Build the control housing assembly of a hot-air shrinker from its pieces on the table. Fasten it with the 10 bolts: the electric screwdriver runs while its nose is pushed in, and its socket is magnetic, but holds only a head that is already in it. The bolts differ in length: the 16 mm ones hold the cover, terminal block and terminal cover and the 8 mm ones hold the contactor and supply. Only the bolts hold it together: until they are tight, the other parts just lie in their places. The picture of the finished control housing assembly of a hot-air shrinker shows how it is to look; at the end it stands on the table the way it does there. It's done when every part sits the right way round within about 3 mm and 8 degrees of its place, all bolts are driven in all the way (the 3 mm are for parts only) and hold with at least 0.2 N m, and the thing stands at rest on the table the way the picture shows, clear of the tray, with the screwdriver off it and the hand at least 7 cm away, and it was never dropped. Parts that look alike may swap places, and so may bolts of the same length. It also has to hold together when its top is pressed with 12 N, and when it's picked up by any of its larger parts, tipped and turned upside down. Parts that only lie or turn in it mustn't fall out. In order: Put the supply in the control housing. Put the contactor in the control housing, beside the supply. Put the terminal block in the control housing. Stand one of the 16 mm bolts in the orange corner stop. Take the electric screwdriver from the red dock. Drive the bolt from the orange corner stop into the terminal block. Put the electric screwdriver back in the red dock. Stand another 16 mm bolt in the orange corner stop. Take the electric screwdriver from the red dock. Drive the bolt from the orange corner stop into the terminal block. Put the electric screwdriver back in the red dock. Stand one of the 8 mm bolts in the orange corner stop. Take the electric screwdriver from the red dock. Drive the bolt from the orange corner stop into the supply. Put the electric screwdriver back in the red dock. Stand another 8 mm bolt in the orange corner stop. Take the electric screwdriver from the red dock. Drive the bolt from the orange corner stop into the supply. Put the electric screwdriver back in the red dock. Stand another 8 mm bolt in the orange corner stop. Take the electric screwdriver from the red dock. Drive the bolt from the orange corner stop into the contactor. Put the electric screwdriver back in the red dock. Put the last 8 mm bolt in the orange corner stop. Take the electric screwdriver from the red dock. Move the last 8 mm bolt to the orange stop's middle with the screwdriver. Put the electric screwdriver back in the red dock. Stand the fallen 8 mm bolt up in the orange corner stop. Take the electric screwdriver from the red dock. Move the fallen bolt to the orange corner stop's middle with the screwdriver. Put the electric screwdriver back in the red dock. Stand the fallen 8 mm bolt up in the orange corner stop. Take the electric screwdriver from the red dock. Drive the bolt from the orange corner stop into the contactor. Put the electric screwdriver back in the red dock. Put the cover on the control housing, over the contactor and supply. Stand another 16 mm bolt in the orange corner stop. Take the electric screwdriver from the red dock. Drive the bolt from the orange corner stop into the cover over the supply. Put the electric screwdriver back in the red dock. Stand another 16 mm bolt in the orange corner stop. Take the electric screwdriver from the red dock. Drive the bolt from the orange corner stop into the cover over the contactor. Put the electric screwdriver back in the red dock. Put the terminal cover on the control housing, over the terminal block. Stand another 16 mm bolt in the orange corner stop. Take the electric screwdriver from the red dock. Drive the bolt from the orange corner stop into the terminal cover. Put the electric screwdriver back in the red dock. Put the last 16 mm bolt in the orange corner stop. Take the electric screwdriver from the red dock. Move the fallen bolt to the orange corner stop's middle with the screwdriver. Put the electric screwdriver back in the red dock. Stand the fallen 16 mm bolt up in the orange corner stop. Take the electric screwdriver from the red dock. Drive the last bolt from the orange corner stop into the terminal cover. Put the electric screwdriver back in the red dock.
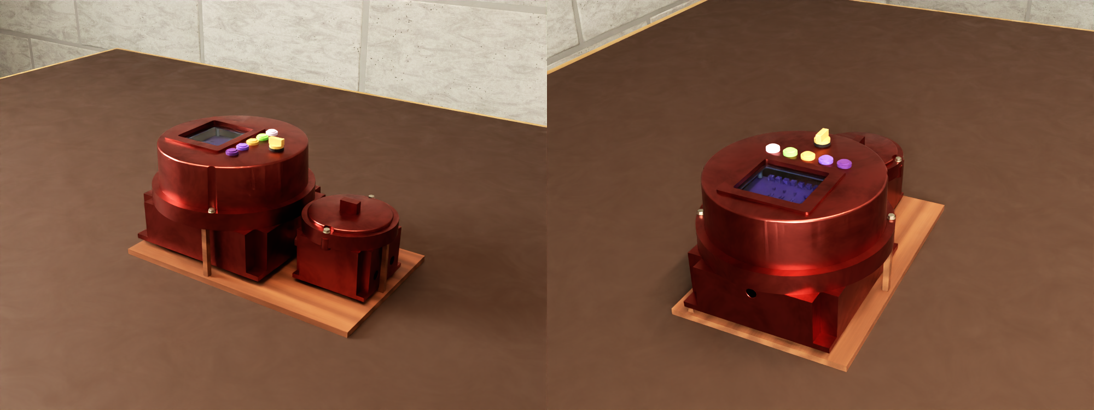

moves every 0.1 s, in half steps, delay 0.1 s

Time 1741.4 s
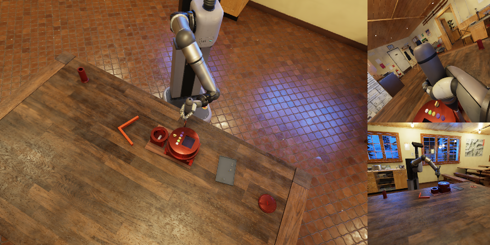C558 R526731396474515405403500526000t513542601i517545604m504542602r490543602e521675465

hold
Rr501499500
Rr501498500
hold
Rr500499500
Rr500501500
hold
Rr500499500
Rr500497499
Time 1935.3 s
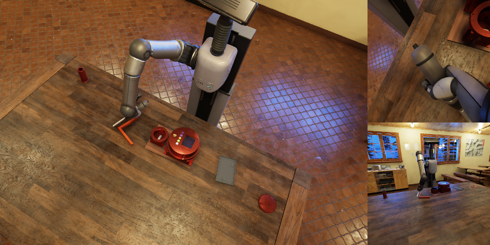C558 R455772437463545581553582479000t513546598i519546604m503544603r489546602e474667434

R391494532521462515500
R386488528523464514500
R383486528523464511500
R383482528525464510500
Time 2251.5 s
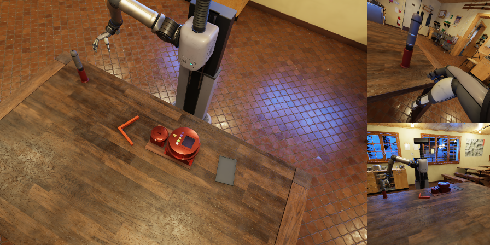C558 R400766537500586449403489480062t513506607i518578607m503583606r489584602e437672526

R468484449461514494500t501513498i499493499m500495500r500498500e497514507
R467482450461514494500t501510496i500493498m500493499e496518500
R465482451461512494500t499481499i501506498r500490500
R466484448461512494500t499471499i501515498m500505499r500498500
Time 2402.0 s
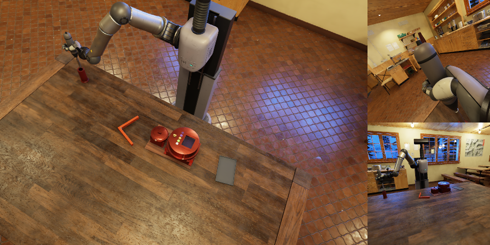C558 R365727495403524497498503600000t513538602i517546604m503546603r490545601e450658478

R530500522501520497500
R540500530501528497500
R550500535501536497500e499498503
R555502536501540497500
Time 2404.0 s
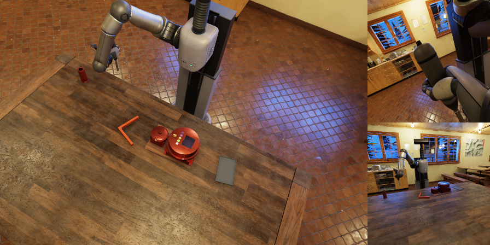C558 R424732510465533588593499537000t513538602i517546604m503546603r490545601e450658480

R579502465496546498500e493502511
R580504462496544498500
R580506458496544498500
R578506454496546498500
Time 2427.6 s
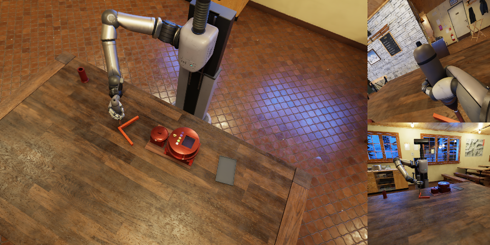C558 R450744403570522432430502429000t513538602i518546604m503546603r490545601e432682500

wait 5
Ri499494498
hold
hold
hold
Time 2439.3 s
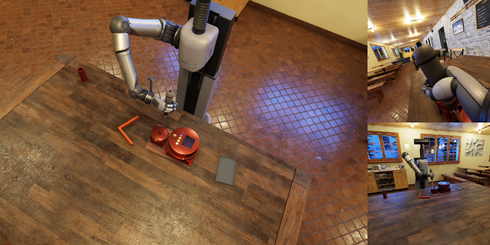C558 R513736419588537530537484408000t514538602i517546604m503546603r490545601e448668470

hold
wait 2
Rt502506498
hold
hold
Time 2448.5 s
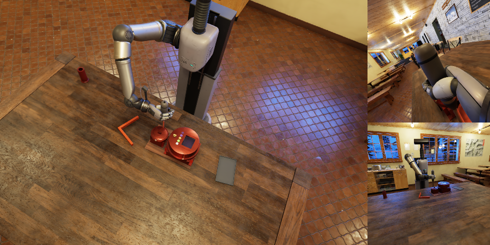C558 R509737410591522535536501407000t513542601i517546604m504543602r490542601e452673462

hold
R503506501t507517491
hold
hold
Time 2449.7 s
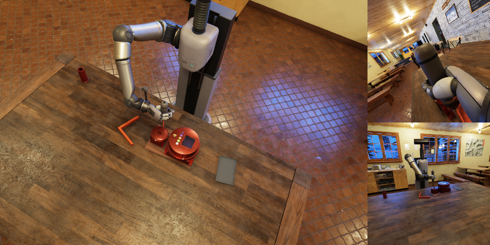C558 R509738410591522535536501407000t513542601i518546604m504543602r490542601e452674462

Rr500499500
R503506501t507517491i498480489
hold
hold
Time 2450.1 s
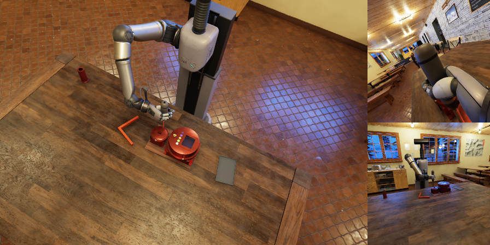C558 R509738410591522535536501407000t514542601i518545604m504543602r489542601e452674462

hold
hold
hold
R501506502
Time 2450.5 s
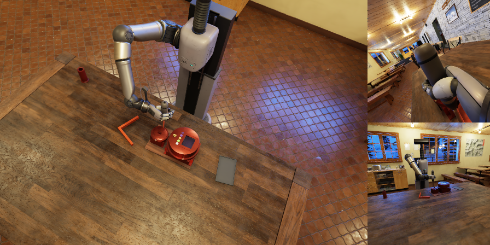C558 R509738410591522535536501407000t513541601i518546604m504543602r489542601e452674462

hold
hold
Rr501498500
Ri499480488
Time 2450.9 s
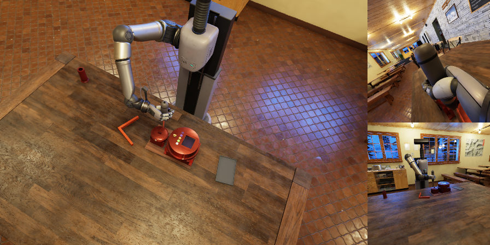C558 R509738410591522535536501407000t513542601i518546604m504543602r490542601e452674462

hold
R502506499
R502506499502500499500i499480489r500499499
hold
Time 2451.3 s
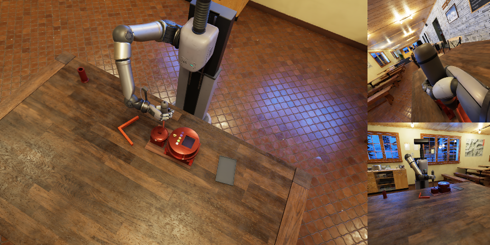C558 R509738410591522536536501407000t513541601i517545603m504542602r490542602e452674462

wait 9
Rt508517491
Re395630589
hold
hold
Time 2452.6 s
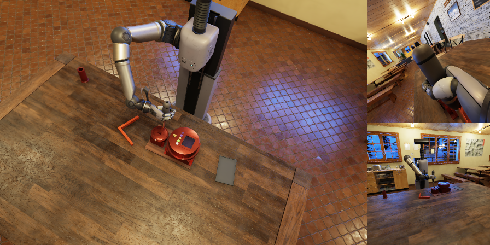C558 R512738412590519540540502408000t513541601i518545604m504542602r490542601e449677463

R478502490
R496500498
R503496498
R502492499
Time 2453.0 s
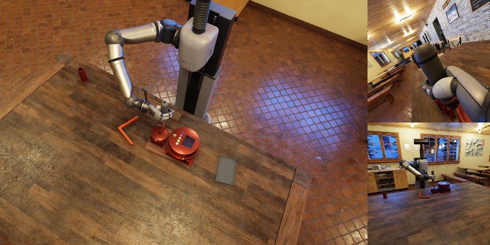C558 R509738410591522536537501407000t513541601i518545604m504542602r490542601e439690473

R500490500i499479488
R501486502
R504480502
R505474504
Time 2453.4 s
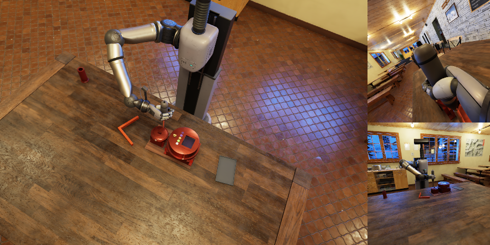C558 R509737410591520536536501407000t513541601i517545604m504542602r490542601e439689474

R503476505
R502482503
R503490501
hold
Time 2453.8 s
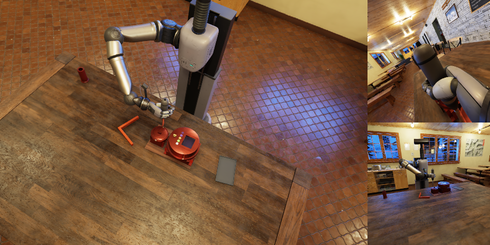C558 R509733411591520536536501407000t513541601i517545604m504542602r490542601e439687475

hold
hold
hold
hold
hold
Rt509517491
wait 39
R502496503t509515493i499480489r499500500
R499496510501496502500t507512495i499484491m500500501
R495496522501490502500t506510496i499486493m500501500r500501501
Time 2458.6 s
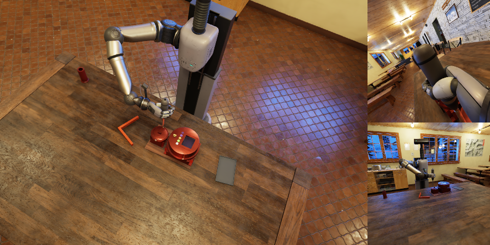C558 R509733411591520536536501407000t513540601i517545604m504542602r490543601e439687475

R489496542500482500500t506509496i499487494m500502500
R483494560498474501500t505508497i498489495m500502500
R475492577498466501500t505507498i497490496r500499500
R468492588498460501500t505507498i499490496m500501501
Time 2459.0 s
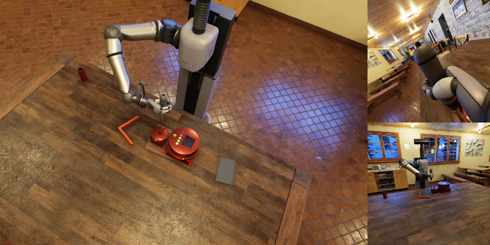C558 R507733419586520546547501412000t513539602i517545604m504544602r490544602e438686477

R462494594501456502500i500491496
R456492596501456502500t505508497
R449494593501456502500r500501500
R445494593500456500500t504507497i500492497
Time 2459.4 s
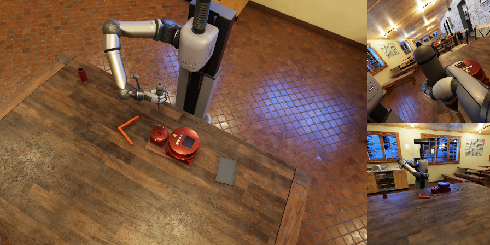C558 R499732437572520567568502426000t513538602i517545604m504545603r489543602e437683482

R441494591500454500500
R437492588500454500500r500499500
R431492585500454500500t504507498
R428490585500454500500
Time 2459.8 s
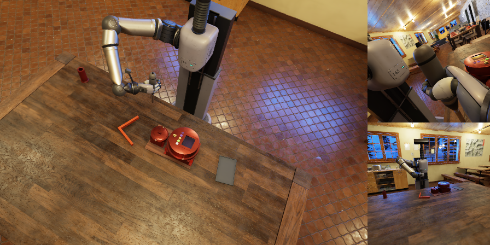C558 R488731453552520583585501447000t513538602i517546604m504545603r489544602e435681487

R426490581498454501500
R426490579499454503500t504507498
R423494574501454502500
R418496572500454500500
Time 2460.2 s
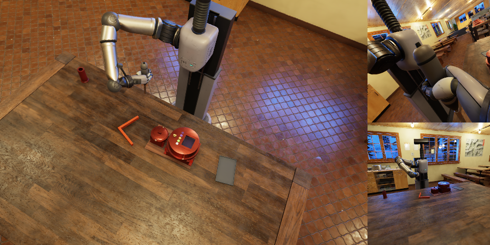C558 R474730469527520594596502472000t513538602i517545604m504545603r489544602e434680492

R412496566500454500500e501490516
R408494564500454500500e521450485
R406492561500454500500e540422454
R405490556501456502500e546420445
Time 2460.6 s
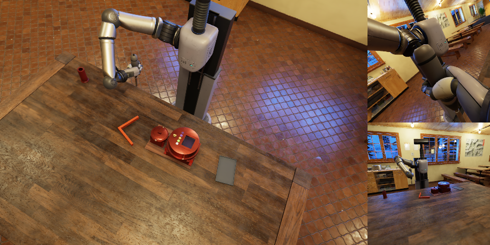C558 R457730481501520598600501499000t513538603i517545604m504545603r489544602e435677494

R404488550501456502500e541440456
R401490545498454501500e537456461
R399490542498454501500e539464460
R397492538500454500500e541468453
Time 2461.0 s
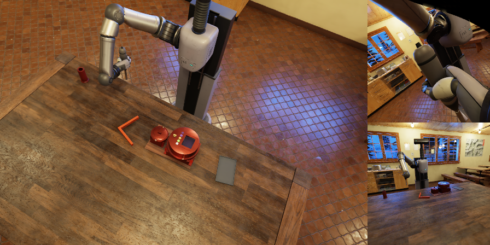C558 R439729491475519595597502525000t513538603i517545604m504545603r489544602e442666486

R395490532500454500500e543476448
R393490529500454500500i500493497e543482445
R393490521500454500500e542490446
R394488519500454500500
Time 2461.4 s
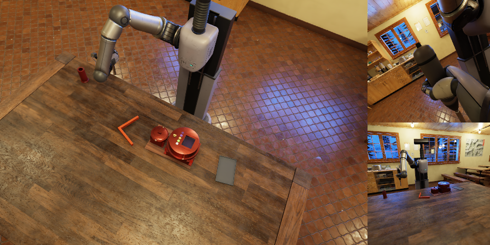C558 R419728497451519585587502550000t513538603i517545604m504545603r489544602e449661477

R395488513500454500500
R396490510500454500500
R397492505499454498500
R400492498499454498500
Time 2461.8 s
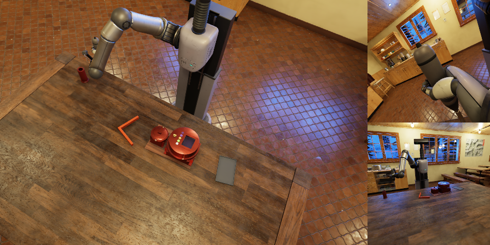C558 R399727499430518569570501571000t513538602i517546604m504545603r489544602e451661473

R404492494500454500500
R407490490498454501500r500499499
R415490489500458500500
R425490490500462500500
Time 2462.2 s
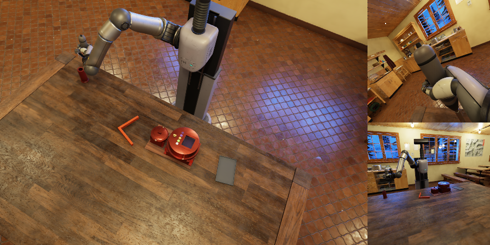C558 R381726498414518548549501587000t513538602i517546604m504545603r489543602e450662474

R444492490500470500500
R461492491500478500500
R480494494500486500500
hold
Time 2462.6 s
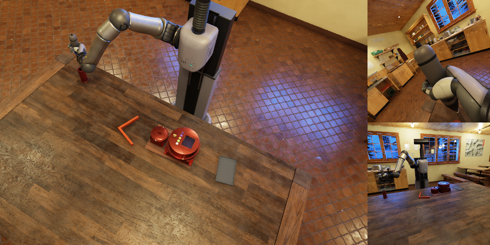C558 R371725496407518533534501594000t513538603i517546604m504545603r489543601e449663474

R500496500
R503494501499500498500
hold
hold
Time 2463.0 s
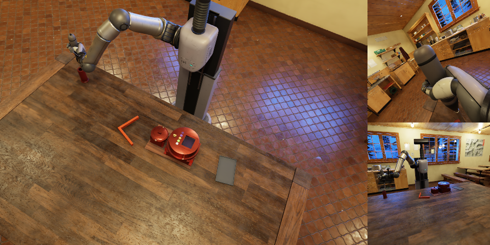C558 R370725496407518531532501595000t513538602i517546604m504545603r489543601e449663474

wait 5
Rt503508497
R503498501501500497500
hold
hold
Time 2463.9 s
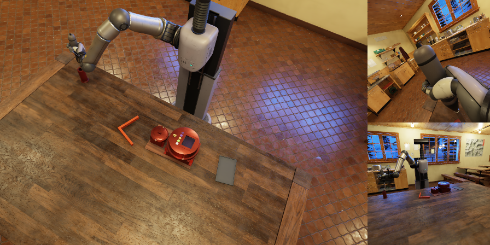C558 R370725496407519531532501595000t513538602i517546604m504545603r489543601e449663474

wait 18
Rr500501500
hold
hold
hold
hold
hold
hold
hold
hold
hold
hold
hold
hold
hold
R498500504
R487506510
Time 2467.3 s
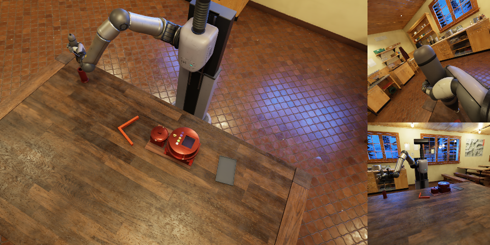C558 R370725496407519531532501595000t513538602i517546604m504545603r489544602e449663474

R480516513500500500500
R476526515
R481534512
R491540508e479536501
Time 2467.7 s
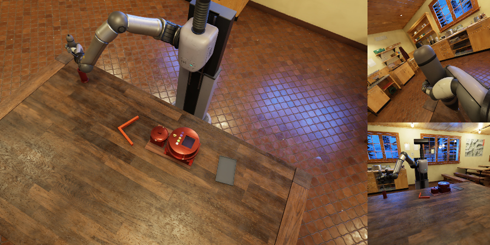C558 R366729498407519531532501595000t513538602i517546604m504545603r489544602e446667475

R499544503
R504550500
R504556500
R503558501
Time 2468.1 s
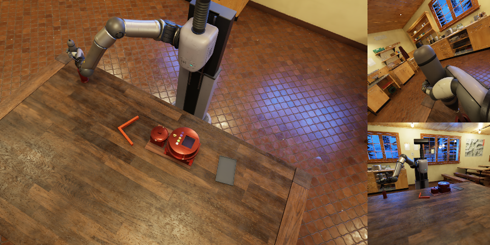C558 R365738499407519531532501595000t513538602i517546604m504545603r489544602e443674474

R503554501i500493498e486548497
R503546501
R504530502
R503514501
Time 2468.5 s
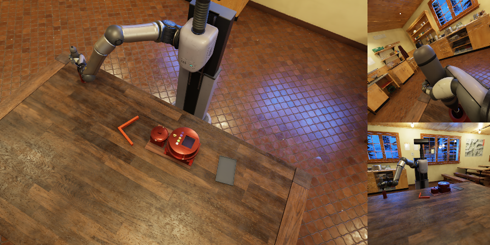C558 R365748499407518532532501595000t513539602i518546604m504545603r489544602e441683473

Rt504507498
hold
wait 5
R503498501t503508497
R503502501
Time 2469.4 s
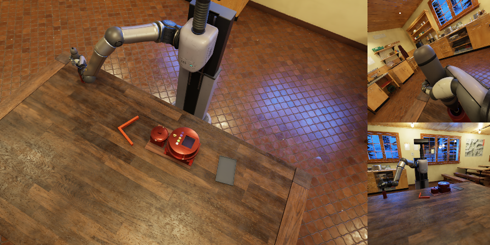C558 R365750499407519531532501595000t513538602i518546604m504545603r489544602e441684472

R504506500
R504508500
R503508501
R503508501
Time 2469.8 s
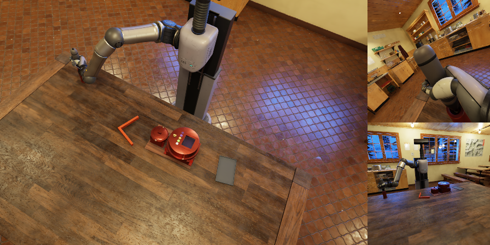C558 R365751499407519531532501595000t513539602i518546604m504545603r489544602e441686472

R503496501
hold
Ri499492497
hold
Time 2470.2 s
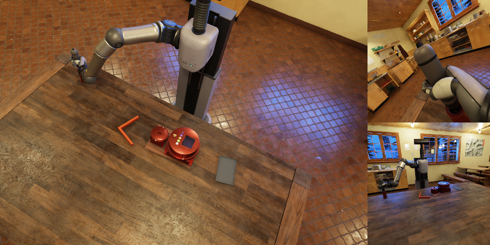C558 R365751499407519531532501595000t514539602i518546604m504545603r489544602e441686472

hold
hold
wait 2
R503494501
R502490499
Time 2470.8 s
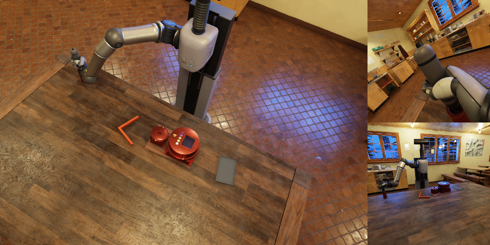C558 R365751499407519531532501595000t513539602i517546604m504545603r489544602e441686472

R502486499
hold
hold
R503494501
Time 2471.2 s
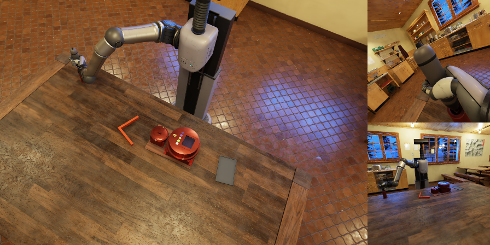C558 R365750498407519531532501595000t513539602i517546604m504545603r489544602e441685472

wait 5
R503498501
R503502501
R502506499
R503508498
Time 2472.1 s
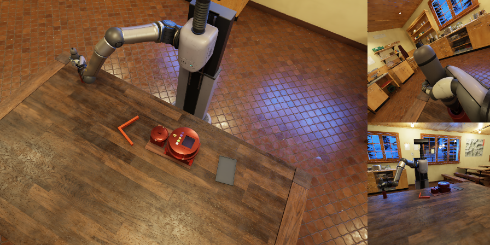C558 R365750499407519531532501595000t513539602i517546604m504545603r489544602e441685472

R504508500
R504508500
R504508500
R504508500
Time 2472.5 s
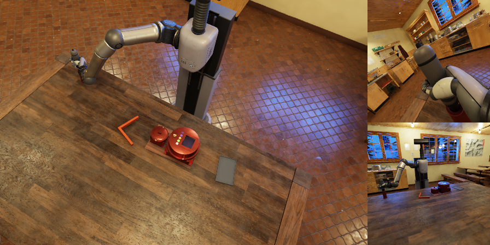C558 R365753498407519531532500595000t513539602i517546604m504545603r489544602e441687472

R504508500r500501500
R503508501
R503496501
Rr500499500
